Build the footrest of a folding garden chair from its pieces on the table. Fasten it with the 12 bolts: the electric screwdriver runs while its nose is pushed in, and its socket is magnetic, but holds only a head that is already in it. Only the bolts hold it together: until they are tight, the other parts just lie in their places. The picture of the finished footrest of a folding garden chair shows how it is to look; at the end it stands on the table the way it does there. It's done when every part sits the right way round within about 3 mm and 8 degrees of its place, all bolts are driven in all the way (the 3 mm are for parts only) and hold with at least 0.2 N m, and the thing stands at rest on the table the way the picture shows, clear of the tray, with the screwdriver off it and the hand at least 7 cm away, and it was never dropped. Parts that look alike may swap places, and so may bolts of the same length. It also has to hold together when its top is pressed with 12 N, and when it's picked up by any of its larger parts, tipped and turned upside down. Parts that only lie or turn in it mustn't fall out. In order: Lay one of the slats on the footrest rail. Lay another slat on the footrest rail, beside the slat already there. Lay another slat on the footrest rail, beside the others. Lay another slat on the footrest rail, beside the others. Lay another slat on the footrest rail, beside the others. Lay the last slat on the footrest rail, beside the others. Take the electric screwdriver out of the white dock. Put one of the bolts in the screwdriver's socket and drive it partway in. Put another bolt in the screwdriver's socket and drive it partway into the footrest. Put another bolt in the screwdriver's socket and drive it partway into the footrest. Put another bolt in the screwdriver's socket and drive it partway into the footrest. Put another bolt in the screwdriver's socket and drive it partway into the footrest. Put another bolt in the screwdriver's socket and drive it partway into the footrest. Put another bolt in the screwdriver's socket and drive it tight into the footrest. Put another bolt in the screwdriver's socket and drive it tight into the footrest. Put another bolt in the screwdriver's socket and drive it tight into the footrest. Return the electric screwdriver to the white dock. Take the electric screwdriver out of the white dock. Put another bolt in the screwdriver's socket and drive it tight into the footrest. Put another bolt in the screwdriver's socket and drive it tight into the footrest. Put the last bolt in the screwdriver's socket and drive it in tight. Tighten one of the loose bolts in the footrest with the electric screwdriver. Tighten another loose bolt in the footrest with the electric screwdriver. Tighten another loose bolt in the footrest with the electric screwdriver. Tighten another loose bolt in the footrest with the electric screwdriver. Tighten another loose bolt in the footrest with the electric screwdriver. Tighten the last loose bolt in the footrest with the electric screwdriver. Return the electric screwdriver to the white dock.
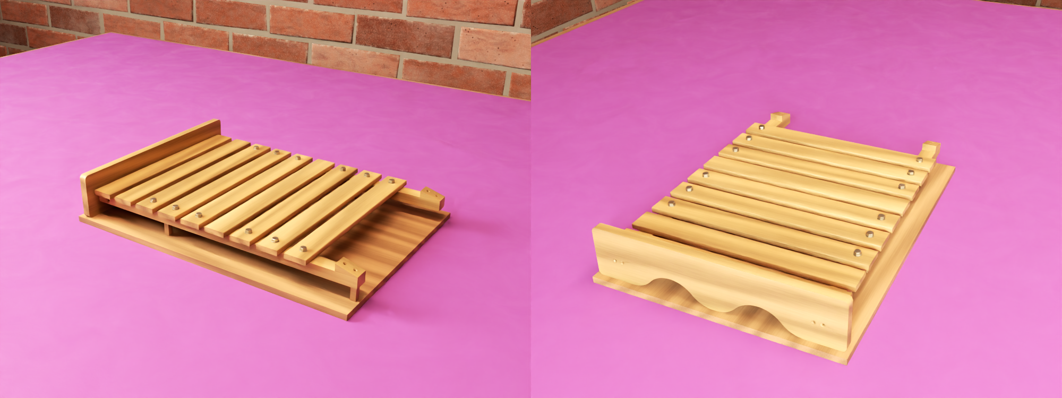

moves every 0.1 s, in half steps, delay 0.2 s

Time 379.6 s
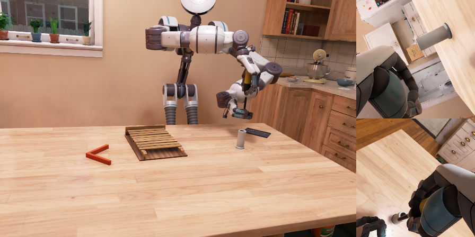C517 R588562599494599514545515412020t522539653i533578655m509580654e466509642 L611602617588513455545501589000t524450633i528436635m509446588e662552725

R400506460502500496500e410508513 L508504509537484499500
R400512460503502497500 L506506510538486501500
R399512456503502497500 L506504510537486502500e489482475
R397516453 L508506512538486504500
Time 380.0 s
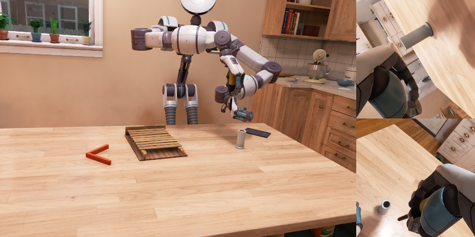C517 R568563591497599516545515412020t522539653i533578655m509580654e448511645 L612603619593520469535477591000t524450633i528436635m509446588e660550721

R398514454501502499500e425504521 L509508510538488504500
R398516454 L509508510538490506500
R398516454500502500500 L508508512538490509500
R396516456499502499500e436504527 L509504510538492512500
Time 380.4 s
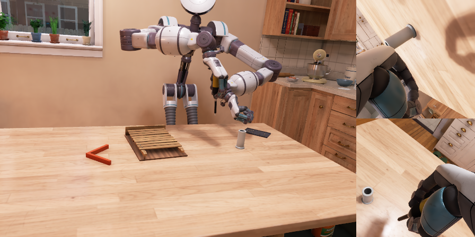C517 R547567582499599517544516412020t522539653i533578655m509580654e433513650 L614605622594528483529454584000t524450633i528436635m509446588e658547717

R396520458 L508508512538494512500
R398522457499502501500 L509508513536496513500
R402526459499502501500e451506523 L509512516536496516500
R402524459499502501500 L513508515536496519500e506490498
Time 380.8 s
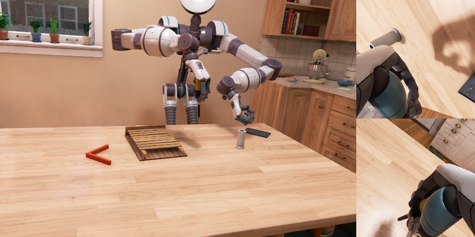C517 R526571574499599516543515411020t522539653i533578655m509580654e421515655 L615607625592538495530436571000t524450633i528436635m509446588e657545716

R399524459497504503500 L513506515534498520500
R399526461497504503500 L512504513531500523500
R400530463496502504500 L510510518530500524500
R403532463496502504500e468506521 L512510516528502526500
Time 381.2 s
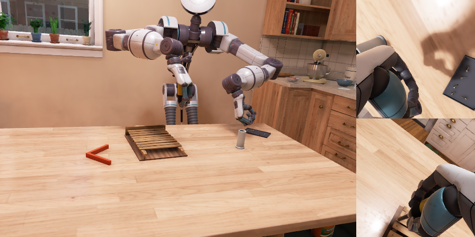C517 R506577566498599515541514410020t522539653i533578655m509580654e412516660 L617610629587550506539425554000t524450633i528436635m509446588e658543716

R403532460496504504500 L512510513528504529500
R404538462495504507500 L513508512525504531500
R404544465494504508500 L513510515524504533500
R414544469494502508500e482506513 L515510516521506532500
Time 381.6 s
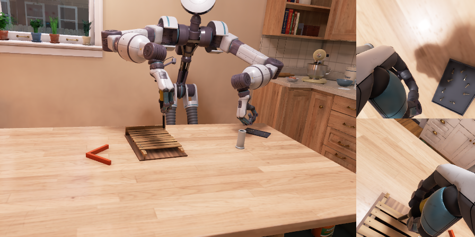C517 R486584558495599513539514409020t522539653i533578655m509580654e406518665 L619612632576563515554425538000t524450633i528436635m509446588e660544718

R426546474495502507500 L513512518519506534500
R449540484497502505500 L512512516515506535500
R471532491 L512512513513506536500
R489514497 L512512513511506536500
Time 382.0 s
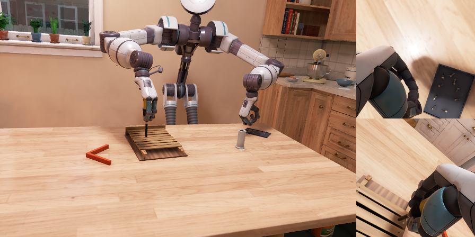C517 R470594553491599510537513408020t522539653i533578655m509580654e404520667 L621615636561576521572435525000t524450633i528436635m509446588e663545723

L513512515509506537500
L512512513505506539500e517512528
L512514513502506538500
L513514512499506538500
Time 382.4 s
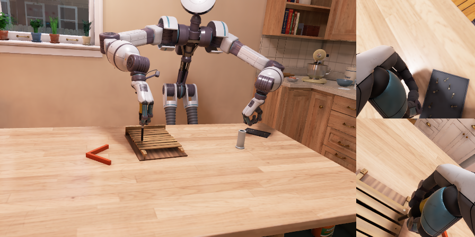C517 R469596552490599510537513408020t522539653i533578655m509580654e404521667 L622618638541588524587455518000t524450633i528436635m509446588e666548728

L513514512499506538500
R500498500 L513516512496506538500
L511518512495506539500
L511520512492504539500
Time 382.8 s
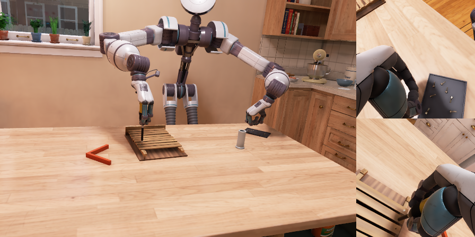C517 R469596552490599510537513408020t522539653i533578655m509580654e404521667 L623621641517596522597480513000t524450633i528436635m509446588e668552734

L511522512491502535500
L508528512494502524500
L504528507498502513500
L500520503498500504500
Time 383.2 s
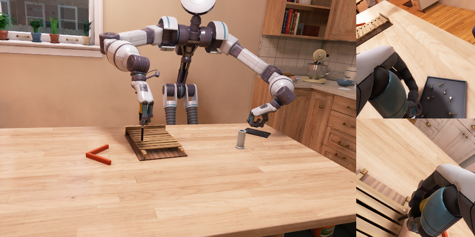C517 R469596552490599510537513408020t522539653i533578655m509580654e404521667 L625625643494598517599504511000t524450633i528436635m509446588e668558740

hold
hold
hold
hold
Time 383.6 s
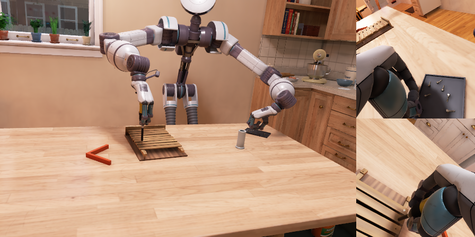C517 R469596552490599510537513408020t522539653i533578655m509580654e404521667 L624628643493598516599506511000t524450633i528436635m509446588e668560741

hold
hold
hold
hold
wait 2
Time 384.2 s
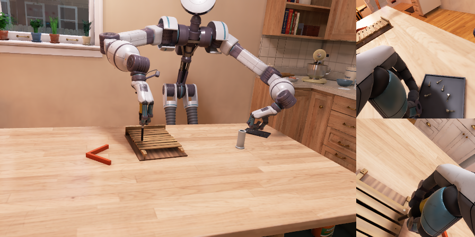C517 R469596552490599510537513408020t522539653i533578655m509580654e404521667 L624628643493598517599505511000t524450633i528436635m509446588e668560741

hold
hold
hold
hold
hold
